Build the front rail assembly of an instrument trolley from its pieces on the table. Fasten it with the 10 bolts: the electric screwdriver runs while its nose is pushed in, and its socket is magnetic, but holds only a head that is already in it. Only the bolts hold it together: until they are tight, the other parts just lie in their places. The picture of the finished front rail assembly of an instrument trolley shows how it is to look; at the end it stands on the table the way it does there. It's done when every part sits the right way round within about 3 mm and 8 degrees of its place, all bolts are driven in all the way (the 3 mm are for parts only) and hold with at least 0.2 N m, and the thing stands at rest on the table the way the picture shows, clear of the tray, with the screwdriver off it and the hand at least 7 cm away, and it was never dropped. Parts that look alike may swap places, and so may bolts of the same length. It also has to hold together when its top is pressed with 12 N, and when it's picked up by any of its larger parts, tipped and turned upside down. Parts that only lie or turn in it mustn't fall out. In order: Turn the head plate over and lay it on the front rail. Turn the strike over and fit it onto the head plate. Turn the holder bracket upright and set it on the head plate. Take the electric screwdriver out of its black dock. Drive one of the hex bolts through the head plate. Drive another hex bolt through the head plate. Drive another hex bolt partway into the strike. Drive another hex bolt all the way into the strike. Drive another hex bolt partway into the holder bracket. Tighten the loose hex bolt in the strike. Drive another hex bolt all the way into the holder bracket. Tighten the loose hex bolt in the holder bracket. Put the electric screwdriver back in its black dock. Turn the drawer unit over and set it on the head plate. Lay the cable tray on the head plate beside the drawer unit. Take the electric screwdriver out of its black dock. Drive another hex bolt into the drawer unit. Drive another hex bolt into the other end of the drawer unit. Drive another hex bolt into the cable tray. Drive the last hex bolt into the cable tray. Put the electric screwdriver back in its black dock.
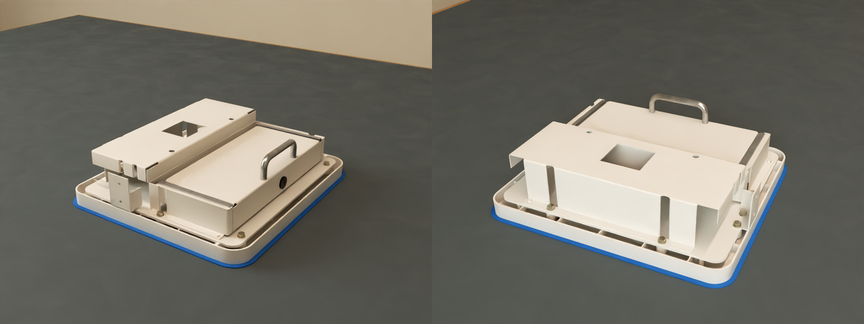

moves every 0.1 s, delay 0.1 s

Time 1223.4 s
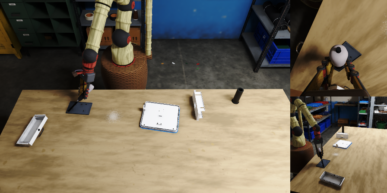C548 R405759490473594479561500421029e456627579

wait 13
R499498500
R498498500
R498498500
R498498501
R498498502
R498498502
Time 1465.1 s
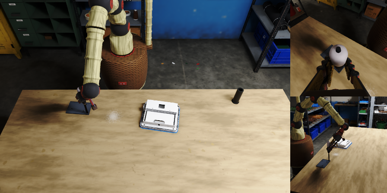C548 R411741467460576551577499563029e450621513

R498490503498500499500
R493487510494500495500
R488487518489500491500
R481488525483499486500
R475492530480499482500
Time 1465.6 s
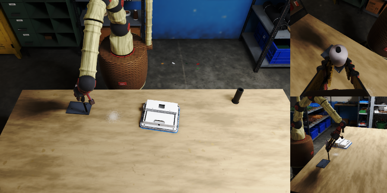C548 R409737470465583543577499564029e447613523

R472500532478499480500
R473508531477499480500
R476517529478499481500
R478523526478499482500
R481529521480499485500
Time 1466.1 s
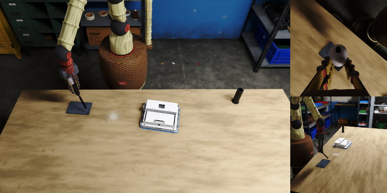C548 R395741486499600505575497566029e436601550

R484531517483499487500
R490527513487500490500
R494519508490500493500
R498509505
hold
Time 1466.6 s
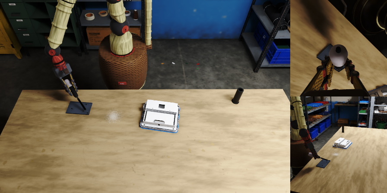C548 R388755493522595477574500568029e421607554

R501498500500500500500
R501498500
hold
hold
hold
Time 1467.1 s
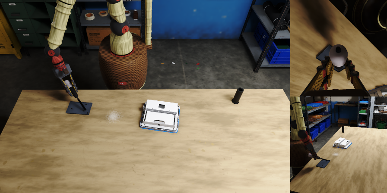C548 R388756493523594476574500568029e420608554

hold
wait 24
R501498500
R502499498
R503500496
R504499496
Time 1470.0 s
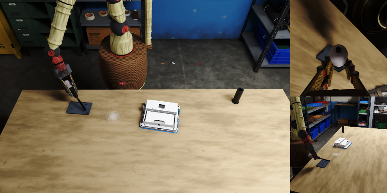C548 R388757493523594476574499568029e420609554

R504499497
R503499498
R503500498
R502501499
R502501500
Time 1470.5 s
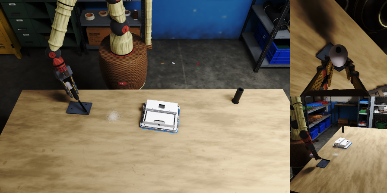C548 R389758491523594476574499568029e420609552

R502500500
R502501500
R501497501
hold
hold
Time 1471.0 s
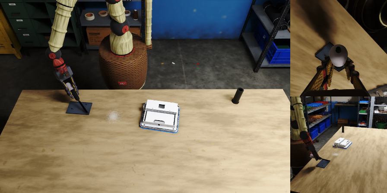C548 R390759490524594475573499568029e419610552

hold
hold
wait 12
R501498500
R502498499
R503498499
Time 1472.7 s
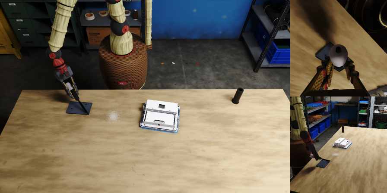C548 R390759490523594476573499568029e419610552

R503497500
R503497501
R503498502
R503498502
hold
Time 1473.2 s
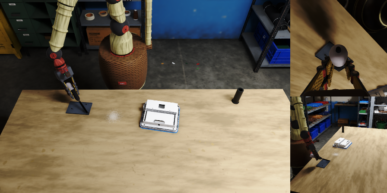C548 R390758490523594476574500568029e420609552

R501498499
R499498498
R498498498
R498499498
R498499497
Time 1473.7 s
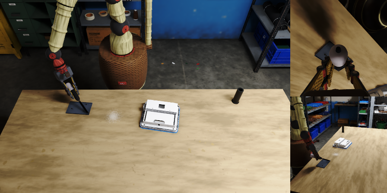C548 R390758490524594476573499569029e419610551

hold
R500498499
R503498502
R503498503
R503498503
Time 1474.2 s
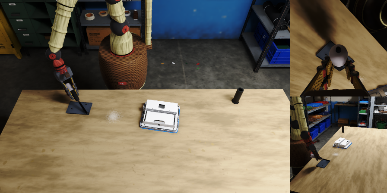C548 R390759489523594476574500568029e419610551

R503498503
R503498503
hold
hold
hold
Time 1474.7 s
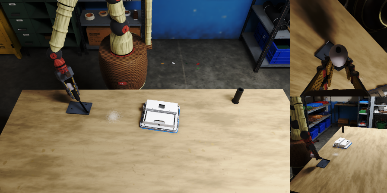C548 R391759490523594475574500568029e420610551

hold
R500497502
R499497503
R498496504
R497494505
R497492506
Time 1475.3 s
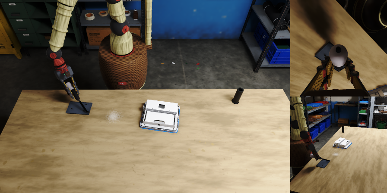C548 R390758491523594476574499568029e420609552

R496491506
R496492506
R497494504
hold
hold
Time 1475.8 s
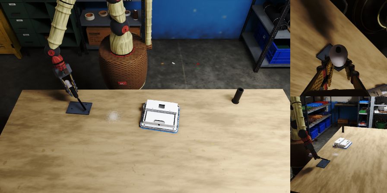C548 R388756493523594476574499568029e420608554

hold
hold
hold
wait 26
R500492501505502501500
R498485499511504503500
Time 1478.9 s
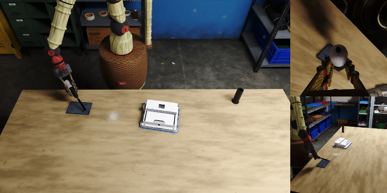C548 R388756493523594477574499567029e420608554

R496477496518507506500
R495471492523509508500
R495468488526511510500
R495468485528512512500
R496471482529513515500
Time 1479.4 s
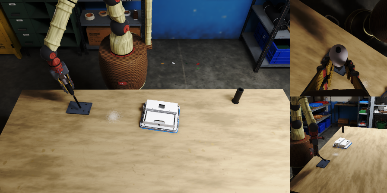C548 R385743489508599511584487552029e426604547

R497474480529513517500
R499479479527512517500
R500485479525510517500
R501496483519508514500
R501508491511504509500
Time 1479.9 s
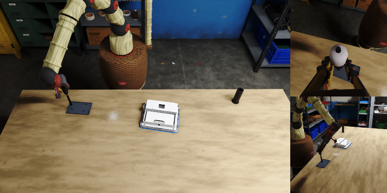C548 R383733478488582557596496527029e428616523

R500511498505501504500
hold
hold
R502497501499500500500
hold
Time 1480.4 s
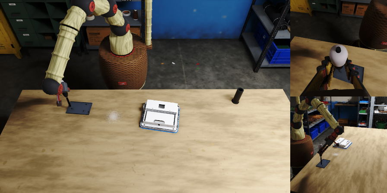C548 R383737477485577562597499525029e428623515

R501498500
hold
hold
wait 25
R501498501
R502501500
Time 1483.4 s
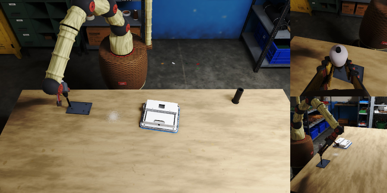C548 R383737477485577562597499525029e428623515

R503503499
R503503499
R502503499
R501503499
R501502500
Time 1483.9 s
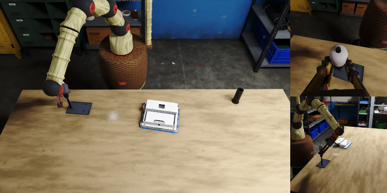C548 R384739476485577562597499525029e428625513

hold
R502499501
R502499501
R501500501
R501498501
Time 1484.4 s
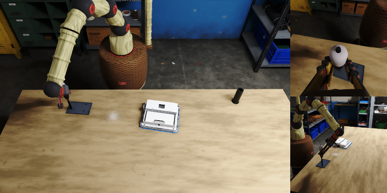C548 R384741475485577562597499525029e428625513

hold
hold
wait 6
R503498501500498500500
R506498501500495500500
R510498502499490500500
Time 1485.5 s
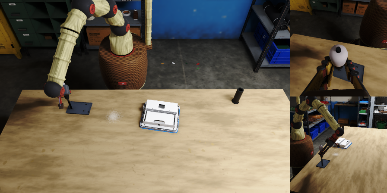C548 R385741475484577562596499527029e428625513

R514498503498487500500
R516498503499486499500
R516498503500485499500
R516498501500485500500
R516498500500484500500
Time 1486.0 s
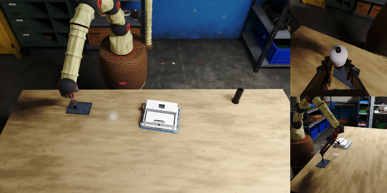C548 R392741476469578555587499550029e436620516

R517499500501484500500
R517498502501485500500
R516498504500485500500
R513498506499485499500
R512499509499485499500
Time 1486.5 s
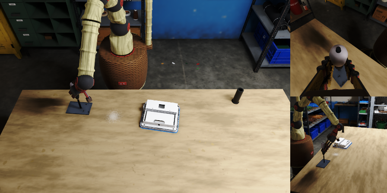C548 R401741477453577542566499575029e447613523

R512499510500485499500
R513498509500485499500
R514499508500484499500
R514499508500484500500
R514499508501486501500
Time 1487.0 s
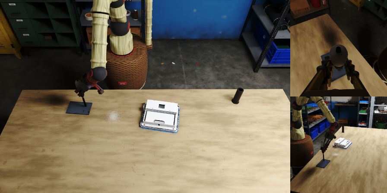C548 R408741481443578526541500591029e454607532

R513499507501487501500
R510499504501490500500
R504499503
hold
hold
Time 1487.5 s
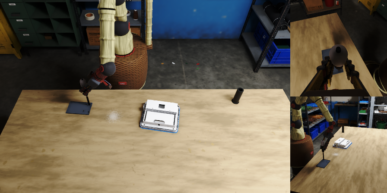C548 R412741483439577519528499596029e457605536

hold
Re501507502
hold
hold
hold
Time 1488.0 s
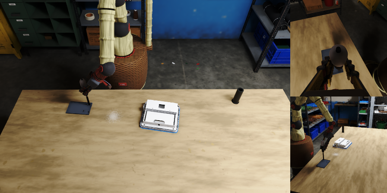C548 R412741483439577519529499596029e457607538

hold
hold
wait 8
R500499502
R501499503
R502499504
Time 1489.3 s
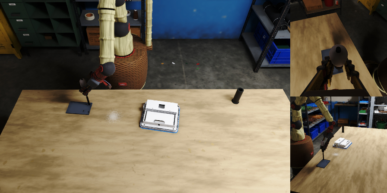C548 R412741483439577519529499596029e457606538

R503499504500500500500
R503499504
R502499504
R501499504
hold
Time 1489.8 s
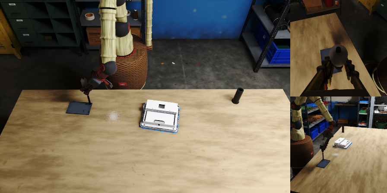C548 R413741484439577519529499596029e458606539

hold
R500499501
hold
hold
hold
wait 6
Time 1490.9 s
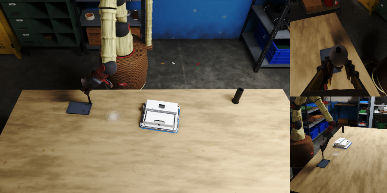C548 R414741485439577519529499596029e458606539

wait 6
R499497501
R498493500500499499500
R495491498502498496500
R487493494504495491500
R479498490507490485500
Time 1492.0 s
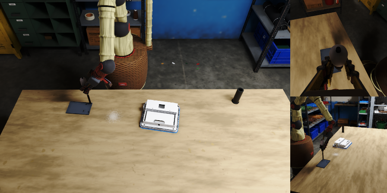C548 R412739484442579520526495596029e457605540

R472502485509486480500
R470506483509484477500
R471509482507482476500
R474511482506481476500
R477512483504481476500
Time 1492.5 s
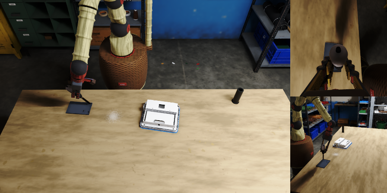C548 R399743475471593521493476597029e444606536

R480513483503480476500
R482515483501480476500
R485516485500480476500
R489515487498481477500
R492512489497484480500
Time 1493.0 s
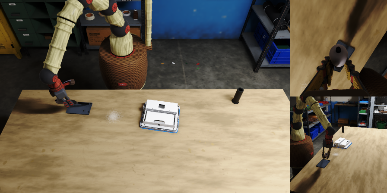C548 R389752466508597522450484585029e425618524

R495508492497488485500
R498504495498492490500
R501500498499496495500
hold
R501497501
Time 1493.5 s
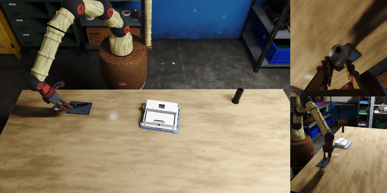C548 R387756462525594522435499576029e415627519

hold
hold
hold
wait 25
R501498501
R503499503
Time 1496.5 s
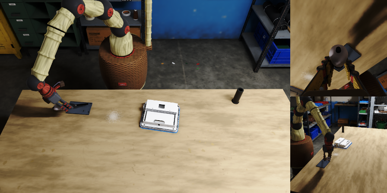C548 R387756463525594522435499576029e415627518

R504500504
R505499504
R504499503
R504500503
R504501503
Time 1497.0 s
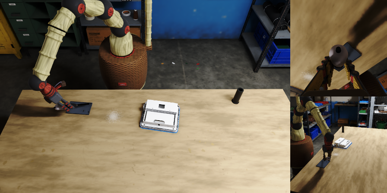C548 R388757464524594522435499576029e415627519

R503500503
R503500502
R502500502
R501501501
R501501501
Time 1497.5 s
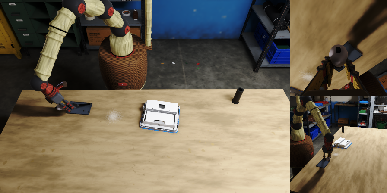C548 R390758465525594522435499576029e415627519

R501501501
R500497501
hold
hold
hold
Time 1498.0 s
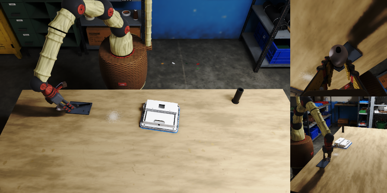C548 R389759465525594523435499576029e415627519

R501498500
hold
hold
hold
hold
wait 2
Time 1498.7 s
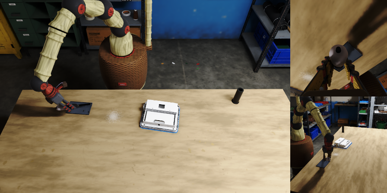C548 R390759464525594523435499576029e415627519

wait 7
R501498502
R502498502
R503498503
hold
R501498503
R500498504
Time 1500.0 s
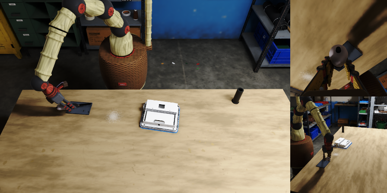C548 R390759465525594523435499576029e416627519

hold
hold
R502499501
R503499500
R504499499
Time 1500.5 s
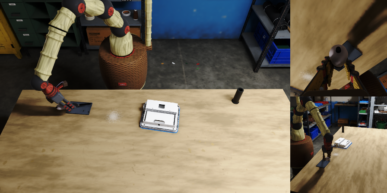C548 R390759465525594522435499576029e415627519

R504499499
R503499499
hold
R502498501
R501498502
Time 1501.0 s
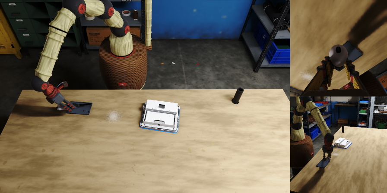C548 R390759465525594523435499576029e416627519

R500498503
R500499504
R500499504
hold
hold
